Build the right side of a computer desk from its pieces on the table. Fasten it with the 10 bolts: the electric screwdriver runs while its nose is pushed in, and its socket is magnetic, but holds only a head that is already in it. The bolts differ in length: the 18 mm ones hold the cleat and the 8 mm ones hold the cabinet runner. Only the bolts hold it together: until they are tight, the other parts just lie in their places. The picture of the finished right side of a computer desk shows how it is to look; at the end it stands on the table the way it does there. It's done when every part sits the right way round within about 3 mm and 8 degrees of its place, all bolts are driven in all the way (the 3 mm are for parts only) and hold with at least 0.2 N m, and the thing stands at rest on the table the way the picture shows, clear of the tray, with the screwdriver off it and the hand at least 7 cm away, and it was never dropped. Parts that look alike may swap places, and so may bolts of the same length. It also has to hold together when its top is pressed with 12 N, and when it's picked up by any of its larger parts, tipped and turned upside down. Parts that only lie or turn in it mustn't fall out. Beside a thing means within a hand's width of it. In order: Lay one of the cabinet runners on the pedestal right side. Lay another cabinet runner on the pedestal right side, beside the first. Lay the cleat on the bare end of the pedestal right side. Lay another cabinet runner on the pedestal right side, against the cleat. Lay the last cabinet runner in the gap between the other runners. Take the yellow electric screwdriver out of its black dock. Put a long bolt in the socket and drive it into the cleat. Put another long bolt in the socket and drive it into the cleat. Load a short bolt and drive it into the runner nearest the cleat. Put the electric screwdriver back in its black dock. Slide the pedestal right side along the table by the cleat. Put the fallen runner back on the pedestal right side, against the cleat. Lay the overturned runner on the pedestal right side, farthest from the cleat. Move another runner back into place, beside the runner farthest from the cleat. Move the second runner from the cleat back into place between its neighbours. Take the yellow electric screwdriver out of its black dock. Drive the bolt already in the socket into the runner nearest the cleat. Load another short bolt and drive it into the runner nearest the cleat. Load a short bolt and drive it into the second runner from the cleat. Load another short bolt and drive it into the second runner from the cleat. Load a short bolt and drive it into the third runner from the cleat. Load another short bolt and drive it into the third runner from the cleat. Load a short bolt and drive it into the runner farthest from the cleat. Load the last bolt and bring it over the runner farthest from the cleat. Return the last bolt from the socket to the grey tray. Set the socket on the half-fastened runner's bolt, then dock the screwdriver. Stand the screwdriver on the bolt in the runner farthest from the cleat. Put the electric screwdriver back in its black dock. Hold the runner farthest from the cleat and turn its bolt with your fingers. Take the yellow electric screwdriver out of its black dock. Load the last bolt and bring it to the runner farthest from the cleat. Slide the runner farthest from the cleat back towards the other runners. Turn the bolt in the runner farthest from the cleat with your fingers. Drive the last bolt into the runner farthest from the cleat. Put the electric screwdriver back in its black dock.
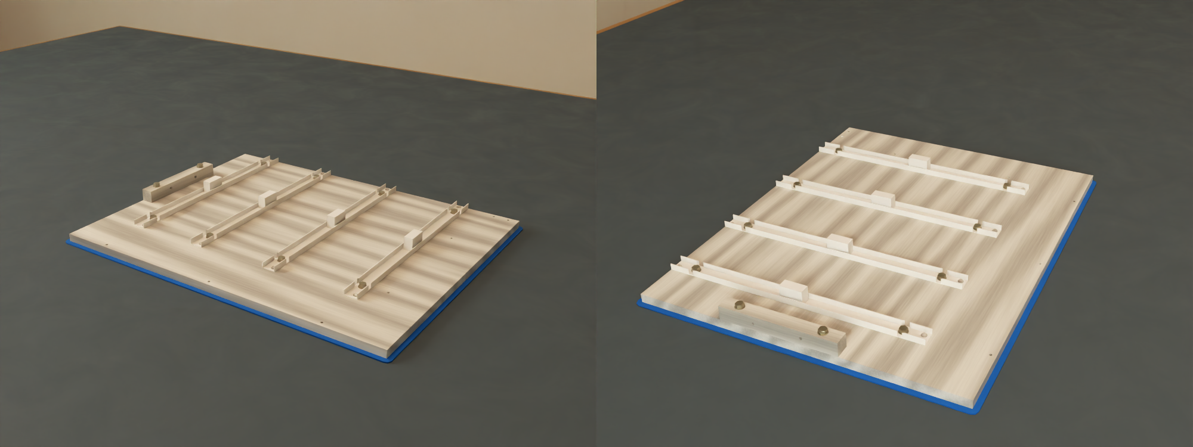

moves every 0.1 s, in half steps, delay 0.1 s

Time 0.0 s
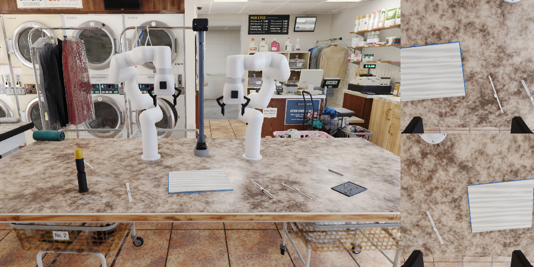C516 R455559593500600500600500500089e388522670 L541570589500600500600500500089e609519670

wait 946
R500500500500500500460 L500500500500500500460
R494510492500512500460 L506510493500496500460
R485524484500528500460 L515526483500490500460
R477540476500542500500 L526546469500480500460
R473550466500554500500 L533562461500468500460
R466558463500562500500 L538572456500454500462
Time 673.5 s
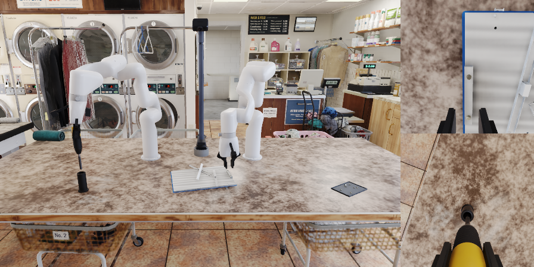C516 R356585551486599494464501593035e399518656 L538638586504600501401504484026e583515656

hold
hold
hold
hold
hold
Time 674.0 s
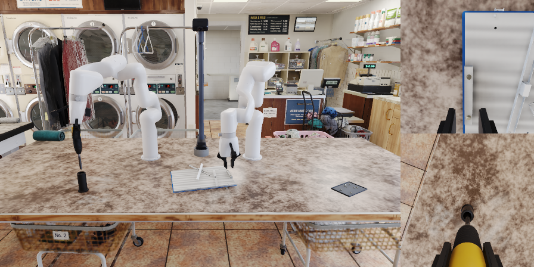C516 R356585551486599494464501593035e399518656 L538638586504600501401504484026e583515656

hold
hold
hold
hold
hold
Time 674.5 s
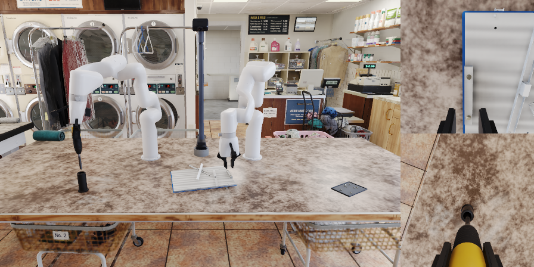C516 R356585551486599494464501593035e399518656 L538638586504600501401504484026e583515656

hold
hold
hold
hold
hold
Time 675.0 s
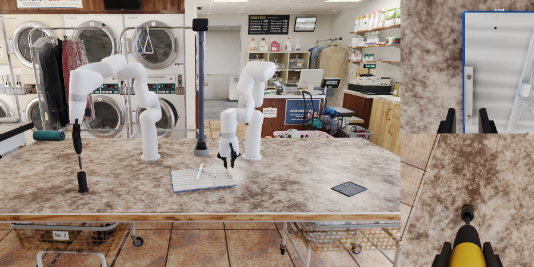C516 R356585551486599494464501593035e399518656 L538638586504600501401504484026e583515656

hold
hold
hold
hold
hold
hold
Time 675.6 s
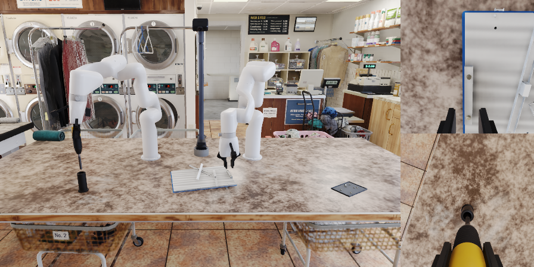C516 R356585551486599494464501593035e399518656 L538638586504600501401504484026e583515656

hold
hold
hold
hold
hold
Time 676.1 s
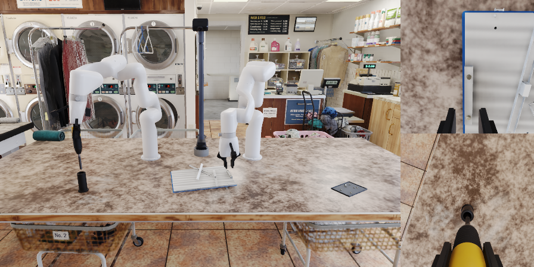C516 R356585551486599494464501593035e399518656 L538638586504600501401504484026e583515656

hold
hold
hold
hold
hold
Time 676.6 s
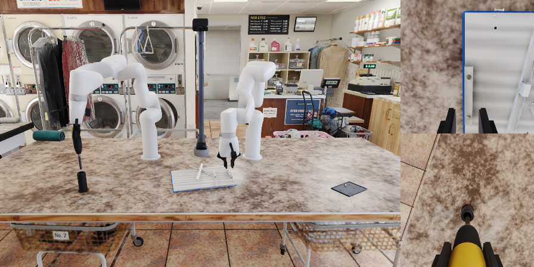C516 R356585551486599494464501593035e399518656 L538638586504600501401504484026e583515656

hold
hold
hold
hold
hold
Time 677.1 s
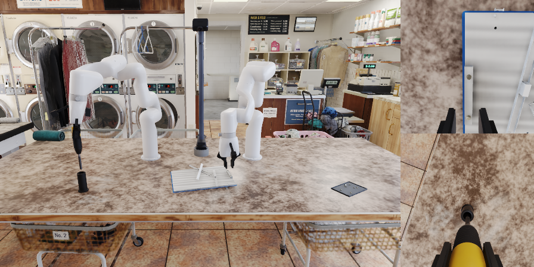C516 R356585551486599494464501593035e399518656 L538638586504600501401504484026e583515656

hold
hold
hold
hold
hold
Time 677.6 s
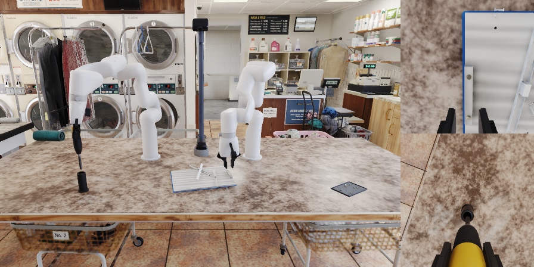C516 R356585551486599494464501593035e399518656 L538638586504600501401504484026e583515656

hold
hold
hold
hold
hold
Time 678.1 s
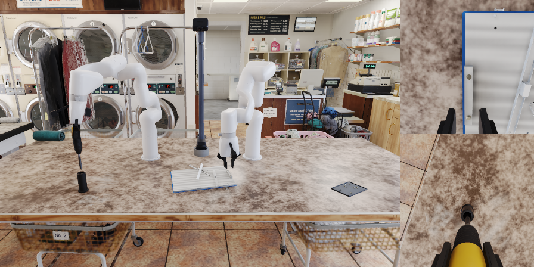C516 R356585551486599494464501593035e399518656 L538638586504600501401504484026e583515656

hold
hold
hold
hold
hold
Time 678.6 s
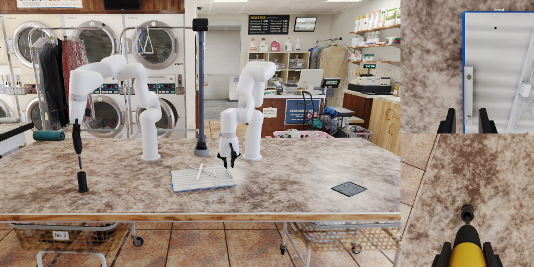C516 R356585551486599494464501593035e399518656 L538638586504600501401504484026e583515656

hold
hold
hold
hold
hold
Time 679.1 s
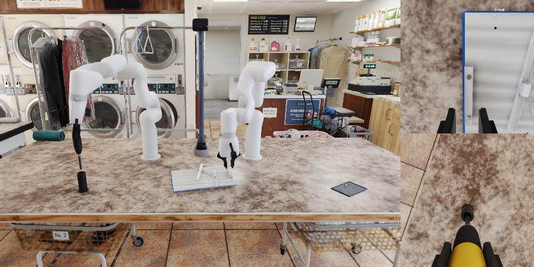C516 R356585551486599494464501593035e399518656 L538638586504600501401504484026e583515656

hold
hold
hold
hold
hold
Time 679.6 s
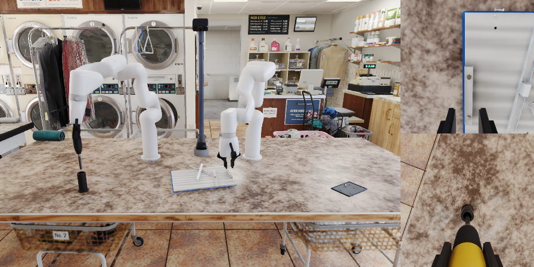C516 R356585551486599494464501593035e399518656 L538638586504600501401504484026e583515656

hold
hold
hold
hold
hold
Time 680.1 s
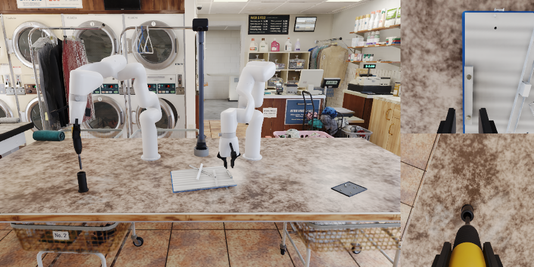C516 R356585551486599494464501593035e399518656 L538638586504600501401504484026e583515656

R500502500
R500518500
R502536500
R502554500
R500564500
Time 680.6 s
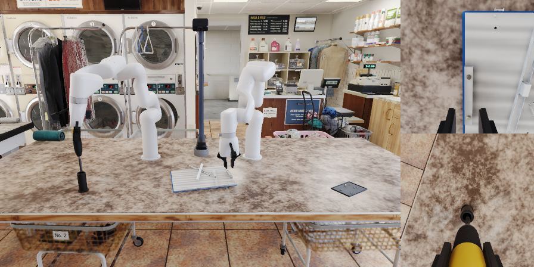C516 R356590551486599494464501593035e398518656 L538638586504600501401504484026e583515656

R498570501
R500562498
R502552500
R500538500
R498526500
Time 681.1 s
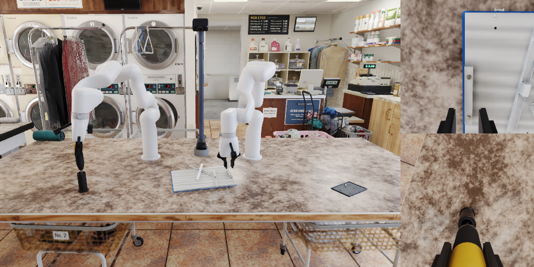C516 R356607551486599494464501593035e393520655 L538638586504600501401504484026e583515656

R502518500
R500508500
R500504500
hold
hold
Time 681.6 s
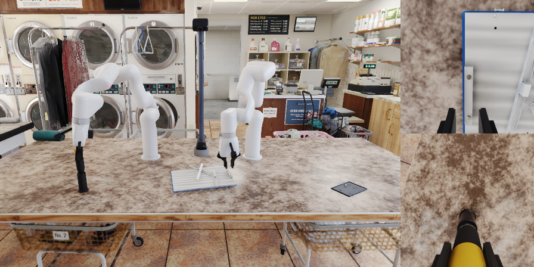C516 R356612551486599493464501593035e390521654 L538638586504600501401504484026e583515656

R500498500502502500500
hold
hold
R500498502
hold
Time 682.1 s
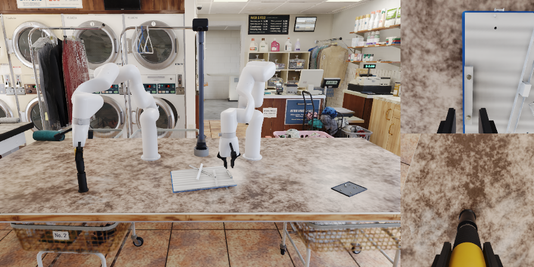C516 R356612551485599494465501594035e390521654 L538638586504600501401505484026e583515656

hold
R500500502500500500525
hold
hold
hold
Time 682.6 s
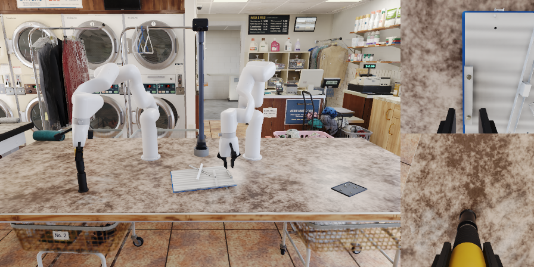C516 R356612551486599493465501594035e391521654 L538638586504600501401504484026e583515656

hold
hold
hold
hold
hold
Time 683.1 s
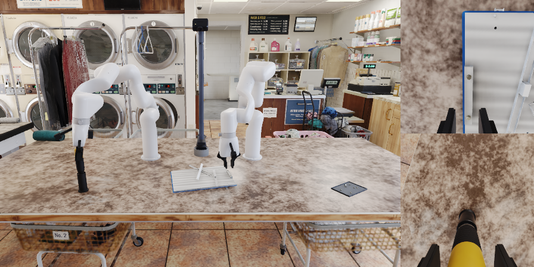C516 R356612551486599494465501594060e391521654 L538638586504600501401504484026e583515656

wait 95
L500504500
L500516500
L502528500
L502534500
L500530500
L500524502
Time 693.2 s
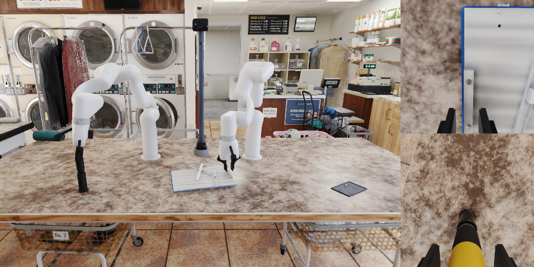C516 R356612551486599494465501594060e391521654 L538643586505600501401505484026e579516654

L498516500498502501500
L500508500
hold
L500500500
L500500500500500500474
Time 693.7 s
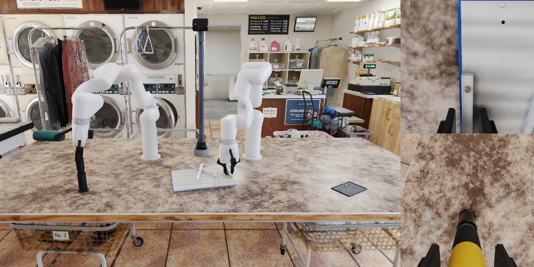C516 R356612551486599494465501594060e391521654 L538647586504600500401504485026e576516652

hold
hold
hold
hold
hold
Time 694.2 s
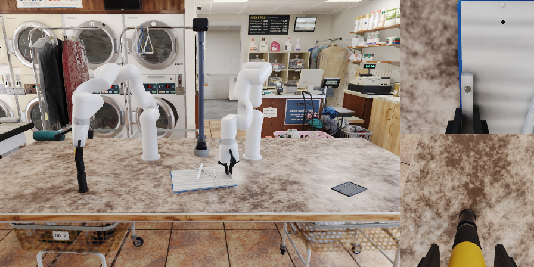C516 R356612551486599494465501594060e391521654 L538647586504600500401504485011e576516652

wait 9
L500498500
L500496500500500498500
L500494500
L498490500500500498500
L498488500501500496500
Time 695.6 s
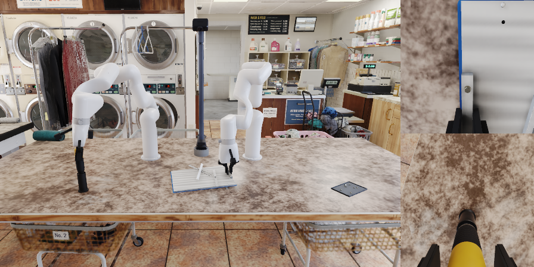C516 R356612551486599494465501594060e391521654 L538647586505600500401505485010e576516652

L498488500
L498492500500500498500
L498494500
hold
hold
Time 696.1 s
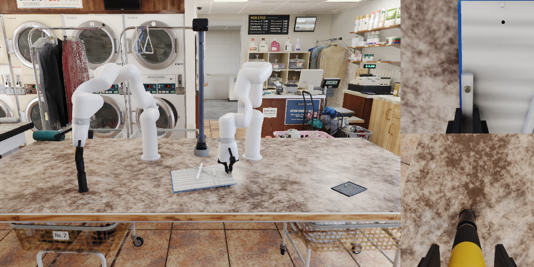C516 R356612551486599494465501594060e391521654 L538645586507600500401507485010e577516652

hold
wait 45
L496498499
L490498498
L486498499
L484498498
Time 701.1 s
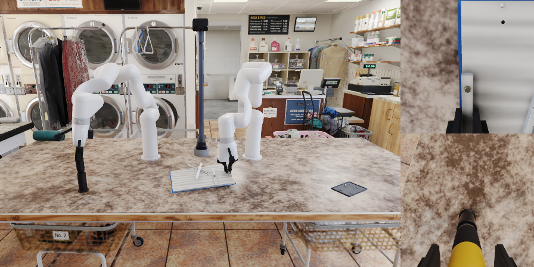C516 R356612551486599494465501594060e391521654 L536645586507600500401507485010e576516652

L480500497
L472498495
L470498495
L470498495
L470498495500500500500
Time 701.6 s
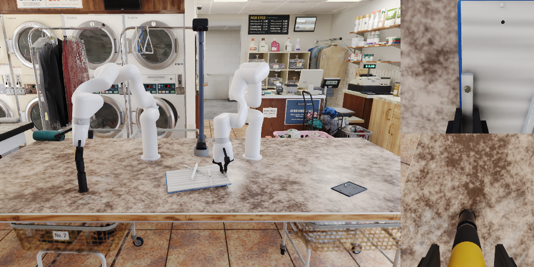C516 R356612551486599494465501594060e391521654 L530645585507600501401507485010e573517651

L468498496
L470498497
L472498497
L472498495
L472500495
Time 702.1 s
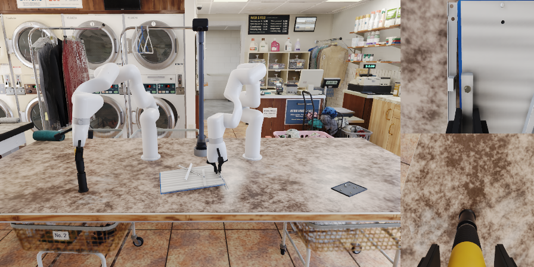C516 R356612551486599494465501594060e391521654 L522645584507600501401507485010e568518649

L470500495
L470498497
L472498495
L470498495
L474498496
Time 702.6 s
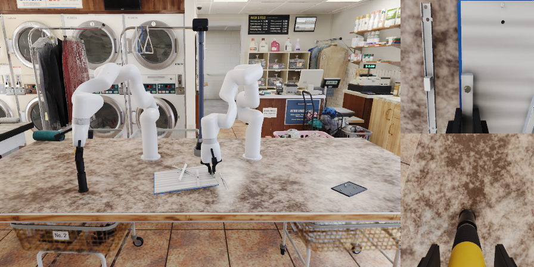C516 R356612551486599494465501594060e391521654 L514645582507600501401507485010e563520647

L474498496e481506501
L488500497
hold
hold
hold
L500498500
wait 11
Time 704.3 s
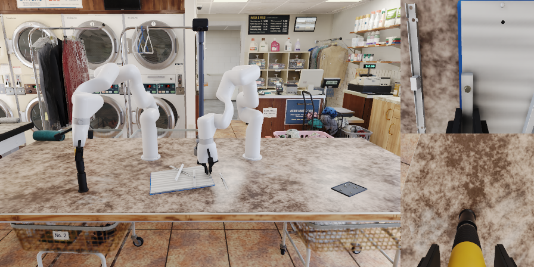C516 R356612551486599494465501594060e391521654 L510645582507600501401507485010e560521646

hold
hold
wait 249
L500500500
L500502500
L502506500500500502500
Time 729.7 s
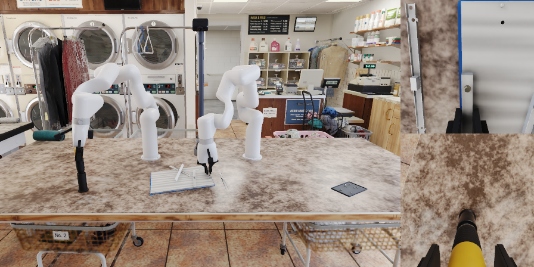C516 R356612551486599494465501594060e391521654 L510645582507600501401507485010e560521646

L502508500499500504500
L502510500499500504500
L502510500499500504500
L502508500499500504500
L502508499
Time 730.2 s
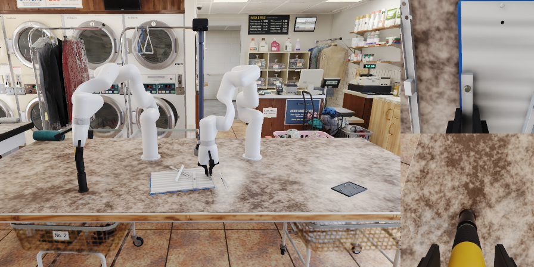C516 R356612551486599494465501594060e391521654 L511647582503600500401503485010e560521646

L502506499500500502500
L502506500
L500504500500500502500
L500504500500500502500
L500502500500500502500
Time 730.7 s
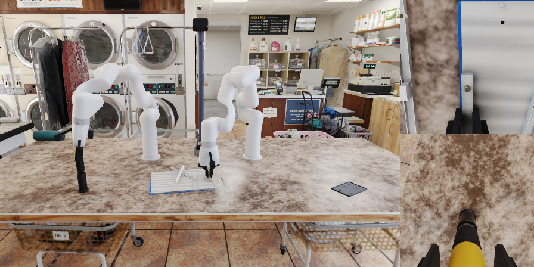C516 R356612551486599494465501594060e391521654 L511649582501600499401501485010e559521645

L500502500
hold
hold
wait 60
L500500500500500500516
hold
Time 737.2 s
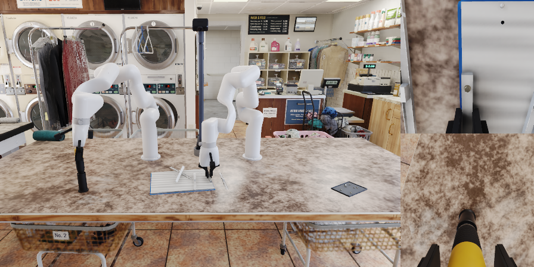C516 R356612551486599494465501594060e391521654 L511650582501600499401501485010e559521645

hold
hold
L500500500
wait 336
L500498500
L500488500
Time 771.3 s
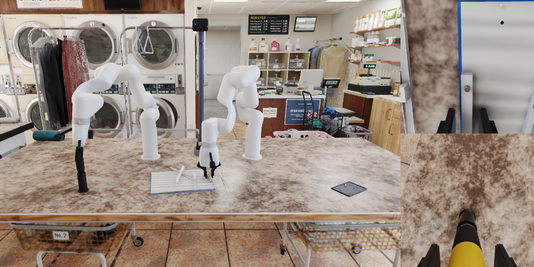C516 R356612551486599494465501594060e391521654 L511650582501600499401501485026e559521645

L500472500
L512460495
L528458486502502500500
L549476477502502500500
L560498474500504500500
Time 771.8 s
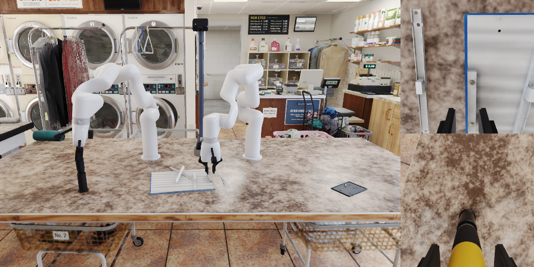C516 R356612551486599494465501594060e391521654 L514642580500600499401500485026e565519648

L562512474500504500500
L551510478
L541508484502502500500
L527506490
L514504493
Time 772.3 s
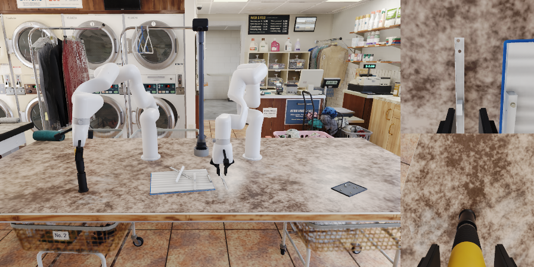C516 R356612551486599494465501594060e391521654 L528643574500600500401500488026e569518647

hold
L500500500
hold
hold
hold
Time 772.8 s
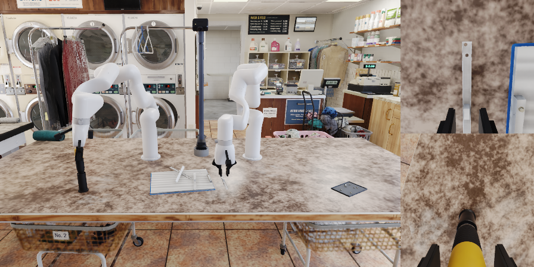C516 R356612551486599494465501594060e391521654 L530644574500600500401500489026e569518646

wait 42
L500502500
L500512500
L500526500
L500534500
L502532499
L502524499
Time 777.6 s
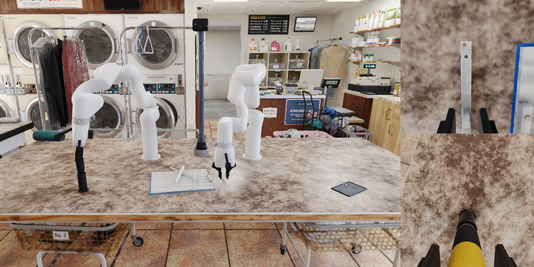C516 R356612551486599494465501594060e391521654 L530649574500600500401500489026e566520644

L500516500
hold
hold
L500500500
L500500500498500500474
